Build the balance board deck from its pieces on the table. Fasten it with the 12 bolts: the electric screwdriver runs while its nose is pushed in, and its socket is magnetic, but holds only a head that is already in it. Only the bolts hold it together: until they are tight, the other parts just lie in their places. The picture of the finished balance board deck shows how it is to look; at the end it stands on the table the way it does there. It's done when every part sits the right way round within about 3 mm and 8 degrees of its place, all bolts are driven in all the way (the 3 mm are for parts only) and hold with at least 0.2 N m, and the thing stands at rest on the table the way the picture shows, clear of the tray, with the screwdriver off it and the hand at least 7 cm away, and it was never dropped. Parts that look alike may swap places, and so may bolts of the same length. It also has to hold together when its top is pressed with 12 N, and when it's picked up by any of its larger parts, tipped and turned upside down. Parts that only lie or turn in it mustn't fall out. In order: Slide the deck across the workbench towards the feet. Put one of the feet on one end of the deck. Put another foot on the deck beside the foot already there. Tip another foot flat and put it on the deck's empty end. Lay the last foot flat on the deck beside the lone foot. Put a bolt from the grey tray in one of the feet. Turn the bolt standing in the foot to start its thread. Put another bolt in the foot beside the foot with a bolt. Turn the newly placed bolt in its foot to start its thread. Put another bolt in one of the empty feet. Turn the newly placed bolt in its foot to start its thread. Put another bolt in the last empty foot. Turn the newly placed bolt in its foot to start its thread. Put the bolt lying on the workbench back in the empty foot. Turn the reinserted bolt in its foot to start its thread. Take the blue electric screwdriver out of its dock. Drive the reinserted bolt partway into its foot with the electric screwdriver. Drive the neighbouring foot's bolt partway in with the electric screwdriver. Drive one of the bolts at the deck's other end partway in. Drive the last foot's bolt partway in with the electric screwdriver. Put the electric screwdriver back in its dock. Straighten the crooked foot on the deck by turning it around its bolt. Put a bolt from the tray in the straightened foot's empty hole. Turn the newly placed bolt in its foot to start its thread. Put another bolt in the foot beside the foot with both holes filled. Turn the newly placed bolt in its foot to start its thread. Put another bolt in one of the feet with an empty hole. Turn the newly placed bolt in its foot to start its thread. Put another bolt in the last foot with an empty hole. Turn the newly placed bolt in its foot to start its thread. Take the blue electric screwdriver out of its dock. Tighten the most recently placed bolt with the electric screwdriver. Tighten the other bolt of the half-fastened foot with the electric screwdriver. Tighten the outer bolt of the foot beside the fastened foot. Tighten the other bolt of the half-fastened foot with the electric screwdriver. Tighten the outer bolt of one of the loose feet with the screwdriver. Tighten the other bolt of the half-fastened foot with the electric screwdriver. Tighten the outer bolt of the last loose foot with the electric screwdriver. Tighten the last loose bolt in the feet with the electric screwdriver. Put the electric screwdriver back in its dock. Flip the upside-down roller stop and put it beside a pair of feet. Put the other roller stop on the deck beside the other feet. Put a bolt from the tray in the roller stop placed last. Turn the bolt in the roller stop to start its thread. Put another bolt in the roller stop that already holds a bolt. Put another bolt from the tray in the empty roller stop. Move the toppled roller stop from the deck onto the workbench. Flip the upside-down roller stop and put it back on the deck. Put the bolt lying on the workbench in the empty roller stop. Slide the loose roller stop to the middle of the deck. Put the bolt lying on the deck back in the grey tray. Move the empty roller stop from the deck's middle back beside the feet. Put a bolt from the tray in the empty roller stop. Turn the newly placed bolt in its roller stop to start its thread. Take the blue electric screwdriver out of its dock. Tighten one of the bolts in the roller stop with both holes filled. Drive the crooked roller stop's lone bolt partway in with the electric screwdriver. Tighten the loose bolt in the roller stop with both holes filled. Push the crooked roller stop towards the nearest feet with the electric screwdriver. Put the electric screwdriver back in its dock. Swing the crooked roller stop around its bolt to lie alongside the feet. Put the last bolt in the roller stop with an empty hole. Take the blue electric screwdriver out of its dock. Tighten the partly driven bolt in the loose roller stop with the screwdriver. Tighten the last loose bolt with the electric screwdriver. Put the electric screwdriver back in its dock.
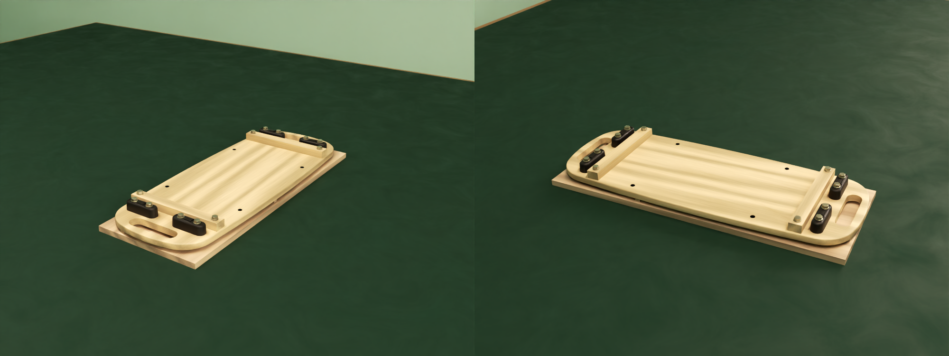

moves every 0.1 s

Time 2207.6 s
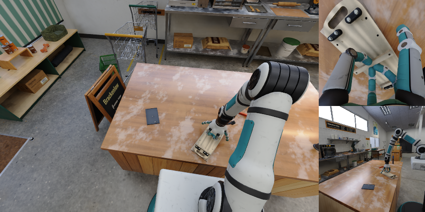C551 R591713360500600501433501425008t500487632i590471645m506510632r493510631l405469643e575558317

R525488527
R527499529l504501502
R522508523
R515511516500499500500
R509509509
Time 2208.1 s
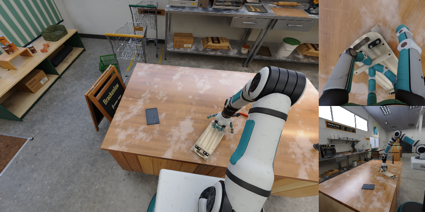C551 R603712374500600500435500424008t500487632i589471645m506510632r494510631l410471645e580565321

R506505504
hold
R501499500
hold
hold
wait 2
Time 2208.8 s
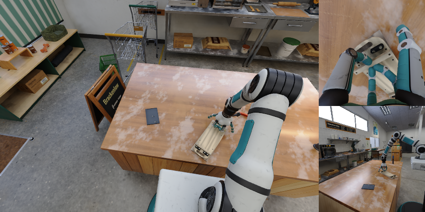C551 R605713375500600500435500424008t500487632i589471645m506510632r494510631l411471645e581567322

hold
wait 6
R500504499
R499509499500499500500
R499510499
R499507499
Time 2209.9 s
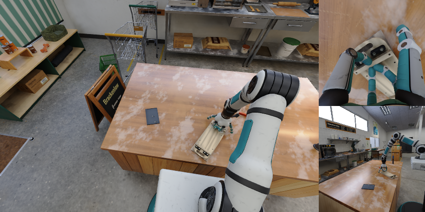C551 R604717375500600500435500424008t500487632i589471645m506510632r494510631l411471645e581569323

R500503498
hold
hold
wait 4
R500499500501499500500
hold
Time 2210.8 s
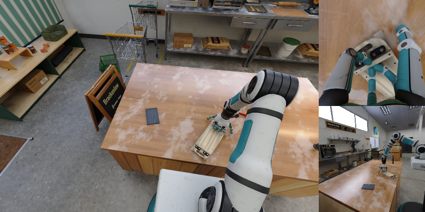C551 R604718375500600500436500423008t500487632i589471645m506510632r494510631l411471645e581570323

R500499499500500500500
hold
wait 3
R500500500
R499501500r501497499
R499502499
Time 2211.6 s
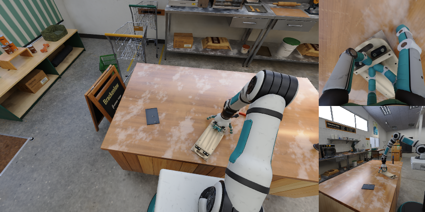C551 R604718376500600500436500423008t500487632i589471645m506510632r494510632l411471645e581570324

R500502499
hold
hold
Rt500505497
hold
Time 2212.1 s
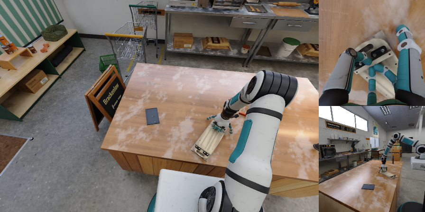C551 R604718376500600500436501423008t500487632i589471645m506510633r494510632l411471645e581571324

hold
Rt500503498m499497498r501498498
Rt500501499m500499499r500499499
Rt500499500m500501500r500501500
Rt500499500m501501500r499501500
Rt500498500
Rt500498500i502500499m502502500r498502500l498500499
Rt500496500i506498497m503504500r497503500l494498497
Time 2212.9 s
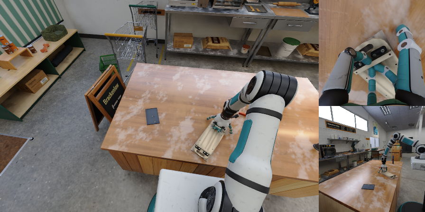C551 R604719376500600500436500423012t500485632i590471645m508512632r492511632l410471645e581571324

Rt500496500i513496492m504504500r496504500l487496492
Ri516495489l485495491
Ri515495489r498502501l487496491
R500498499i511496491l489496491
R500492499i507498494l495498495
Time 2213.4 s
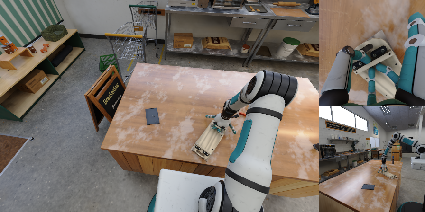C551 R604718375500600500436500423021t500482632i609465632m511515632r489515633l394465635e581571324

R500486499500501500500t500498500i505499496m501502500r499502500
R500484499500504500500t500496500i503499498m502503500r498503500
R500486500500510500500
R501489501500522500500m501501500
R501491502500533500500
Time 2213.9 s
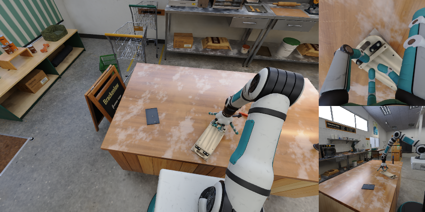C551 R604712376500600500423501436028t500478632i613463629m513518632r487518633l394465635e580566321

R502492502500538500500
R502491502500538500500
R502491502500535500500
R501493502500530500500
R501495501500522500500
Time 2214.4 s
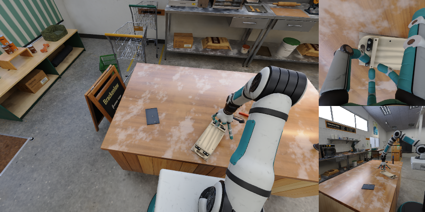C551 R605708377500600500400500500028t500478632i613463629m513518632r487518633l394465635e579564320

R501497500500513500500
R501498500500506500500
hold
hold
hold
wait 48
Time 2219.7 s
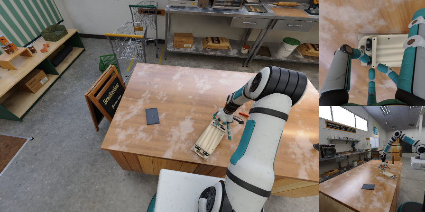C551 R605707378500600500400500509028t500478632i613463629m513518632r487518633l394465635e579564320

R491499501500506500500t500503500m498498500r502498500l493498494
R471499505500522500500t500505500m497496500r503496500
R453500509501535500500
R447500510501540500500t500501499m499499499r501499499
R447500509500541500500t500506496i498501502m496495496r504495496l501500500
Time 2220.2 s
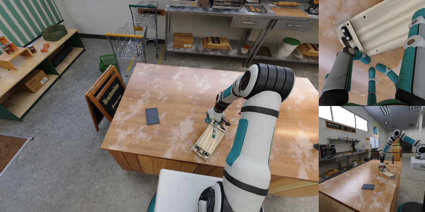C551 R591707381501600500410500544020t500482632i613463629m510515632r489515633l388463630e571563322

R448500509500541500500t500511492i495502504m493491492r507490492l504502504
R448501509500541501500t500515490i493502506m492488490r509488490l506502505
R448501508501541501500t500510494i494502505m494492494r506491494l506502505
R448500507501541501500t500492508i505498496m503506506r497506506l496499497
R448499507500541501500t500490508
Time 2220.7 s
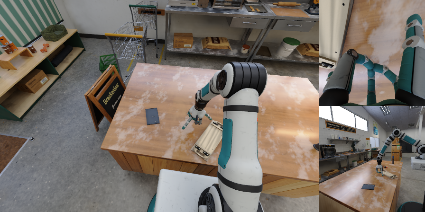C551 R560708386501600500473500596001t500493626i607465635m506506627r494506628l393465635e555563325

R449498508500541501500
R450500509500540500500
R450501509500540500500
R449500510500541501500
R448499510501541501500
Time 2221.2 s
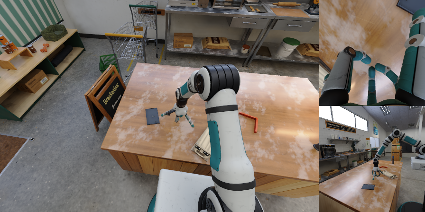C551 R532708391501600499547500588016t500483633i613463629m509513632r491513633l387464629e541567327

R448499509501541501500
R447499510501541501500
R447499510500540501500
R449501510500537500500
R454505509500529500500
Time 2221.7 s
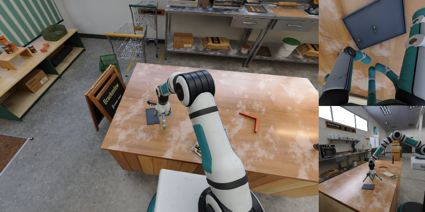C551 R503709397501600499594500533016t500483633i613463629m509513632r491513633l387464629e526574328

R460509508501519501500
R468511506
R477510504
R485507502500500500500
R492503500
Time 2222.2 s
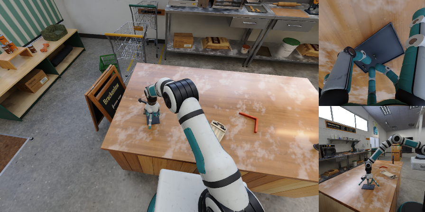C551 R487714400501600499599500517016t500483633i613463629m509513632r491513633l387464629e518584330

hold
hold
hold
hold
R500499500
hold
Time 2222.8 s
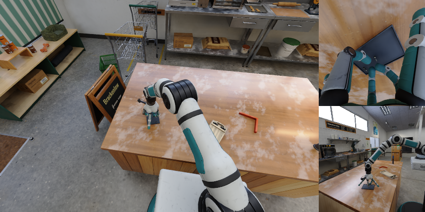C551 R486715400500600500599500517016t500483633i613463629m509513632r491513633l387464629e517585330

hold
hold
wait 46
R502502500500504501500
R503509502501513501500
R504514504501518500500
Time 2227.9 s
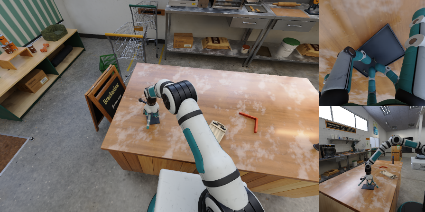C551 R486717401499600500600501508016t500483633i613463629m509513632r491513633l387464629e518586331

R503513502500513500500
R502509501500507500500
R502507499
R501505499
R501502499
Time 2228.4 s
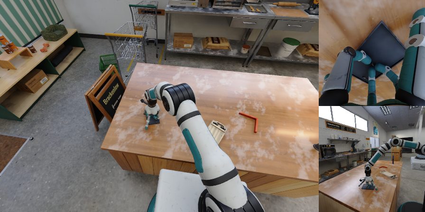C551 R487722402500600500600500495016t500484632i613463629m509513632r491513632l387464629e518591332

Rr499501500
hold
Rm501501500
Rm501501501
Rt500502501m499498501r501499501
Rt500504501m498496501r502497501
Rt500505500
Rt500504500m498496500r503496500
R501500499t500502499i499501501m499499499r501498499l501500501
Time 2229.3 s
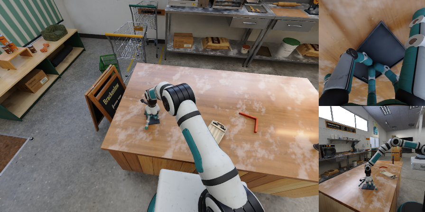C551 R487722402500600500600500495009t500488632i613463629m507510633r492510633l387464629e518591332

R500497499t500502498i496502504m498498498r502498498l505501505
R500493499i494502505l506502505
R500490499t500502499i494502505m498498499l506502505
R501491499i494502505r502499499l506502504
R501494499i494502505l506502505
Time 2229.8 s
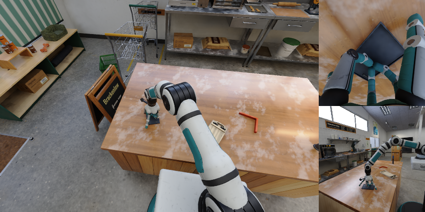C551 R487719402500600500600500495005t500490631i606466635m507508632r493509632l394466635e518589332

Ri494502504l506502504
Ri497501502r502498498l506502504
Rl503501502
Ri497501501m498500499l502501501
Ri497501502
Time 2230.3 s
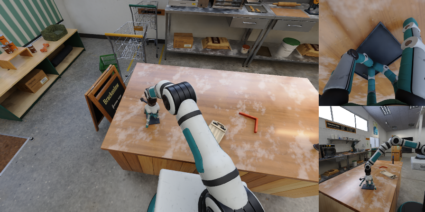C551 R487719402500600500600500495004t500491631i601467639m507507632r493508632l401468640e518589332

R502494499r502500499
R505484498l499500500
R512474496i501499499l498499499
R521469493t500499500i502499499
R531472489501503501500i503499498l498499499
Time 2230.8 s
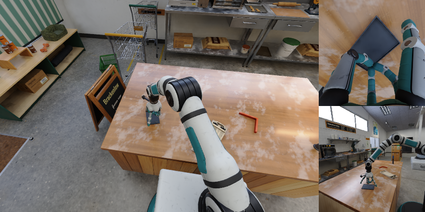C551 R492710401500600500600500495004t500491631i599468640m507508632r493508632l400468640e521580329

R540482486502507503500l498499498
R547492484503511504500t500501500i502500499m499500500
R551498483503512504500l499499499
R552499482503512505500i501499499l498499499
R552499481503513505500i501499499
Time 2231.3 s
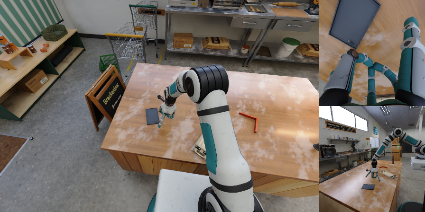C551 R516705393493600506597509477004t500491631i602467638m507508632r493508632l398466638e535565325

R552498480503513505500i502499498
R552498479503513505500i501500499
R552498480503512506500l499500499
R552499481504511508500
R549500483505510509500
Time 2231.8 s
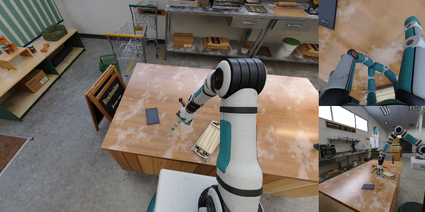C551 R544705383483597515587522456004t500491631i603467637m507508632r493508632l397466637e553557320

R543501485506507509500
R537500487507505509500
R538500487507505510500
R544500486509506512500
R549500485511506514500
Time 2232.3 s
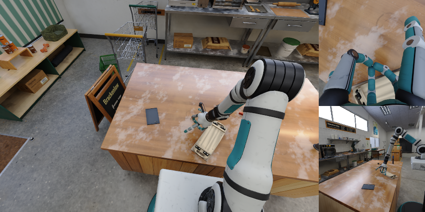C551 R566705377468590531575544450004t500491631i603467637m507508632r493508632l396466636e572557316

R550500484511506515500
R550501483510505516500
R551501483510505516500
R551500483510505516500
R548500483508504513500
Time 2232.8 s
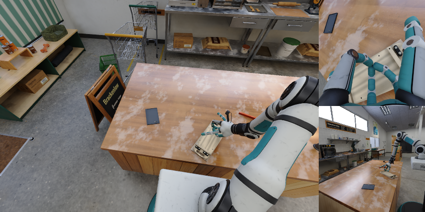C551 R593705369448569550553572455004t500491631i603467637m507508632r493509632l396466636e600567309

R543500483505502510500
R535500486503501505500
R525501489
R516501493
R509501496
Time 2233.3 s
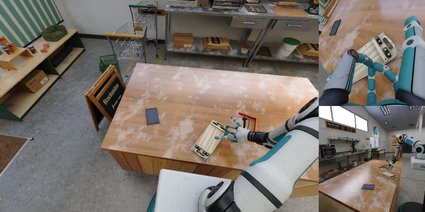C551 R610706362444561555545579458004t500491631i603467637m507508632r493509632l396466636e612574302

hold
hold
hold
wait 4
R500499499500500501500
hold
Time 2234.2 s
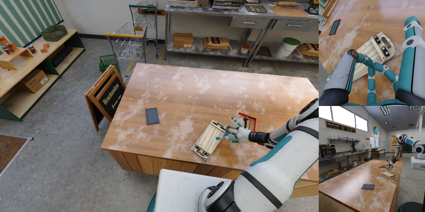C551 R611706362443561555544579458004t500491631i603467637m507508632r493509632l396466636e612574302

hold
hold
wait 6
R499500502
R500502511
R501504520
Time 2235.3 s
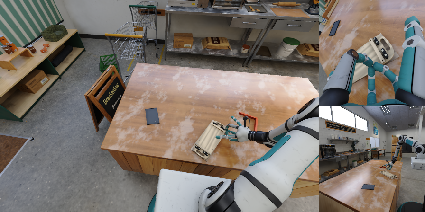C551 R611707366443561555544579458004t500491631i603467637m507508632r493509632l396466636e612576303

R501506520
R501508513
R500510505
R500511501
R500507499
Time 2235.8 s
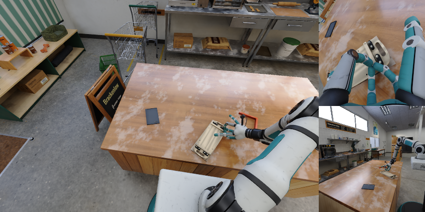C551 R611712370443561555544579458004t500491631i603467637m507508632r493509632l396466636e612582307

R500502499500501499500
hold
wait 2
R499499499
R499500499
R499501499
